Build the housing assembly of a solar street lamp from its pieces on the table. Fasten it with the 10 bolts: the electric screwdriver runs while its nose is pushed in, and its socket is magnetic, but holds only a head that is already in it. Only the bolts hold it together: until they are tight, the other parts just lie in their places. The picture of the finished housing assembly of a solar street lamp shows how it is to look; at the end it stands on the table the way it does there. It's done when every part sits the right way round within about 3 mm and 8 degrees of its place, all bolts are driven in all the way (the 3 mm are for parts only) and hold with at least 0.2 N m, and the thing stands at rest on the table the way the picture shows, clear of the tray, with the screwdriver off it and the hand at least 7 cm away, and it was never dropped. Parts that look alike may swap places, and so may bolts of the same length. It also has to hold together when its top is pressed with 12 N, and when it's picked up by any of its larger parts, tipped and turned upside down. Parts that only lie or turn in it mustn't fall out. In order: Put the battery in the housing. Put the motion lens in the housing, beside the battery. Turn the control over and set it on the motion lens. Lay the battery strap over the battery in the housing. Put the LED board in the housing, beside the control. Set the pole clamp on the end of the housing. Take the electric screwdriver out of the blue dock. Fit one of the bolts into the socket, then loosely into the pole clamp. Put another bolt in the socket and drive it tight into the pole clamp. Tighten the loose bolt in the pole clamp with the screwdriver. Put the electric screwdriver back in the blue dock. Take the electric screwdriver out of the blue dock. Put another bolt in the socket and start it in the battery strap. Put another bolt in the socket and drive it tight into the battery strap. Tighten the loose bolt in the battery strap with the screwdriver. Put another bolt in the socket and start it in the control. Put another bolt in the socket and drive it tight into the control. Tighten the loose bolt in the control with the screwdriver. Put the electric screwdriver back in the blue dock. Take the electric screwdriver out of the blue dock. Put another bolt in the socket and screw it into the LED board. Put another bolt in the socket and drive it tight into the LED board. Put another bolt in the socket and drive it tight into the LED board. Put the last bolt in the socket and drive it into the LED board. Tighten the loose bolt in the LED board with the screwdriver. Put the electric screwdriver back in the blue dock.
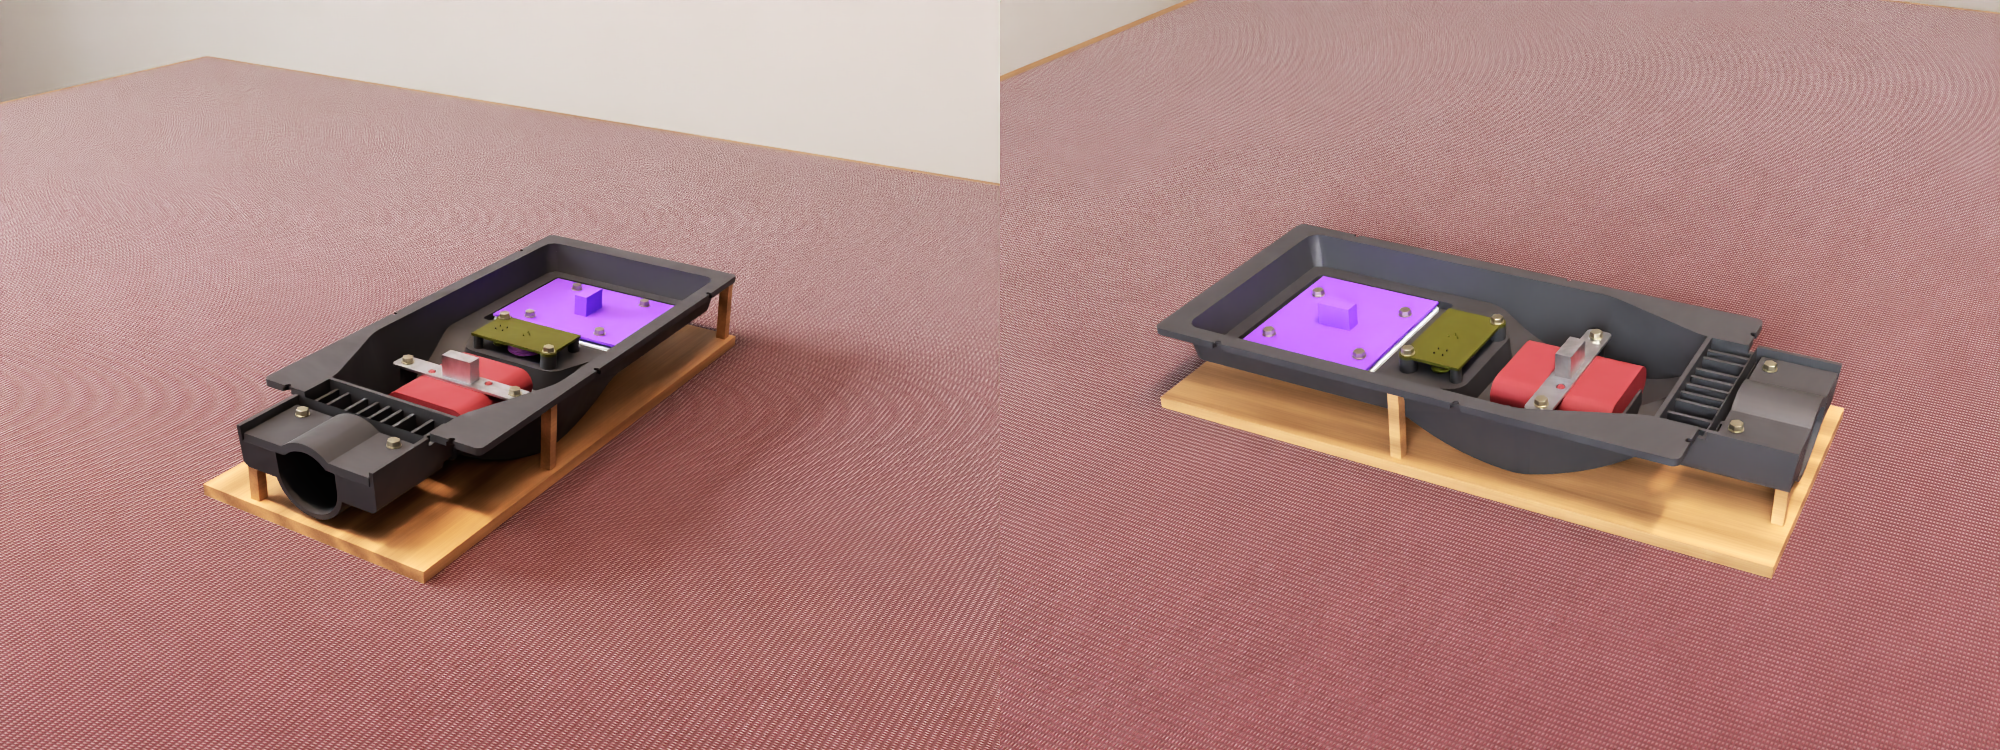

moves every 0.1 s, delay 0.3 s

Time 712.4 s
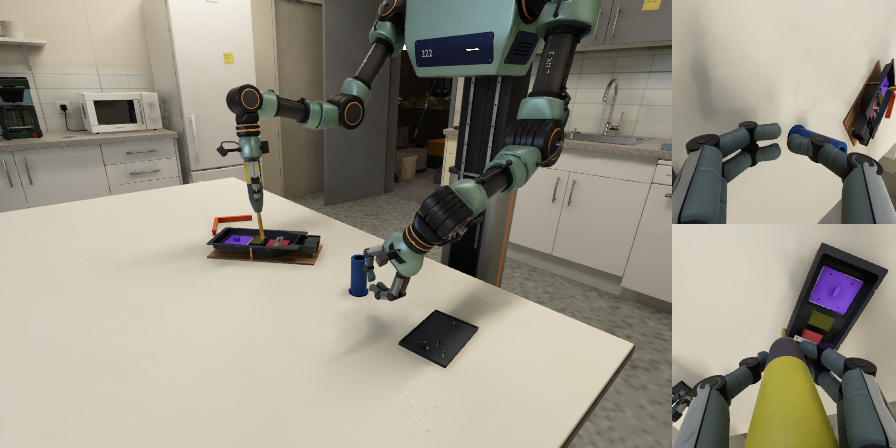C520 R444566488500600495475505597028t500477646i512523646m488521646e506515541 L517597424453580536451442565005t500512629i512489631m488490631e605526453

R502506501 L524502496503487486500
R502501500 L523501496502487487500
L523500495501486487500
L523500495501486487500
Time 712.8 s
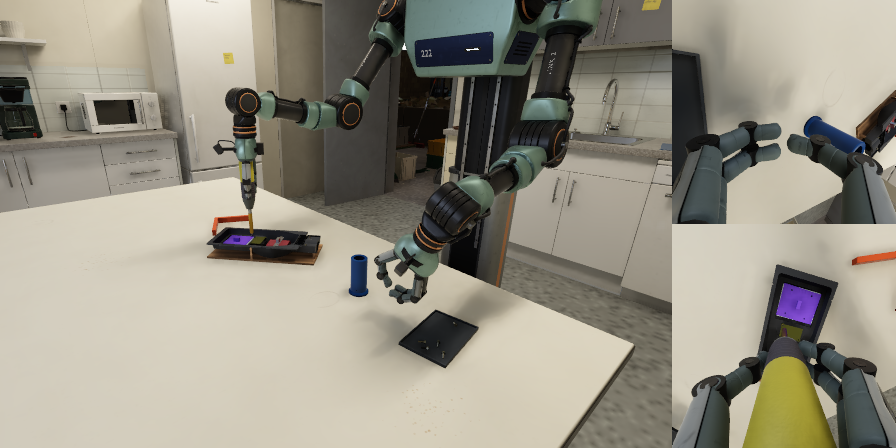C520 R438568498493600505483494598028t500477646i512523646m488521646e505515543 L525599423463586535432449553005t500512629i512489631m488490631e608527453

L524499495501486487500
L523498495500486487500
L523498495499485487500
L523498495499485488500
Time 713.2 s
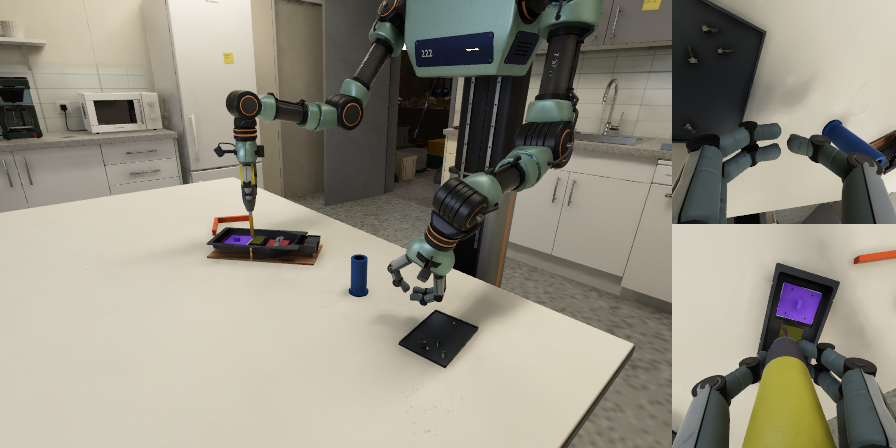C520 R438569498493600505483494598028t500477646i512523646m488521646e506515543 L536600420475592530413465535005t500512629i512489631m488490631e611527453

L522497496498485488500
L522497495498485488500
L521496495497485489500
L521497495497485490500
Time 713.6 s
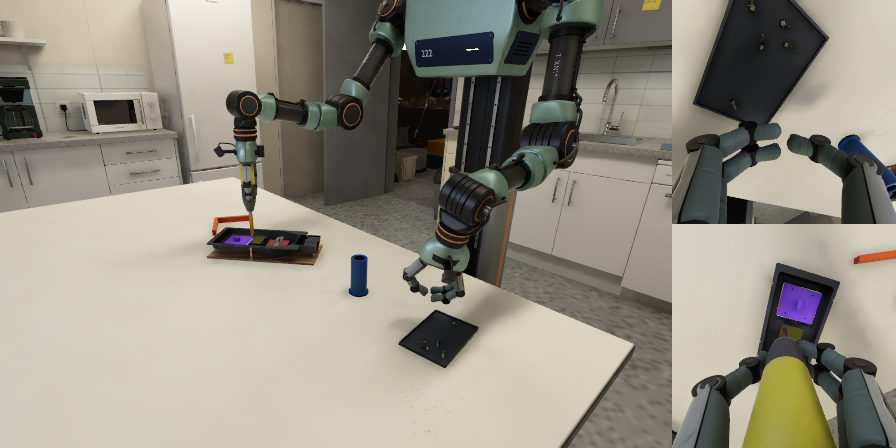C520 R438569498493600505483494598028t500477646i512523646m488521646e506515543 L546600417486596526403482516005t500512629i512489631m488490631e614528454

L518503496497487491500
L514510497498490493500
L508514499499495496500
L503514500
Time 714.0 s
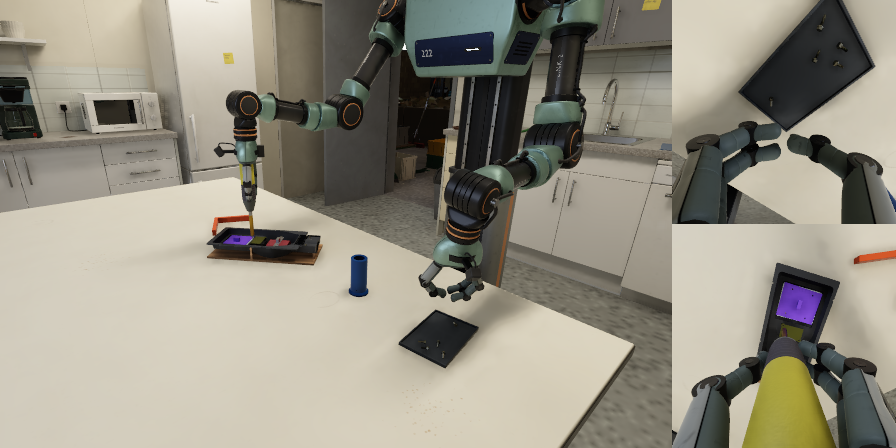C520 R438569498493600505483494598028t500477646i512523646m488521646e506515543 L554600414496598521400496497005t500512629i512489631m488490631e617528454

L501509500
hold
hold
hold
